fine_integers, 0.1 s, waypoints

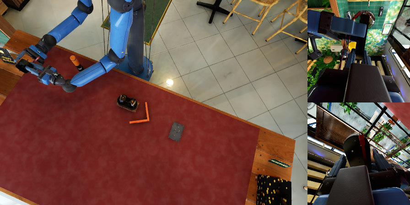R 606 -36 238, 84 51 19, -28 69 -67, 84. L 578 13 270, 47 -86 22, 84 51 19, 23. Base. Camera 392 765 1154, -24 -20 -95, -78 62 7
60570,-3575,23771,-8340,11037,-1627,8406,57762,1323,26977,8250,11159,-7338,2284,0,0,0

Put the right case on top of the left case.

60825,-3398,23802,-8435,11091,-1537,8406,57762,1324,26991,8245,11148,-7340,0,-8,-40,-6
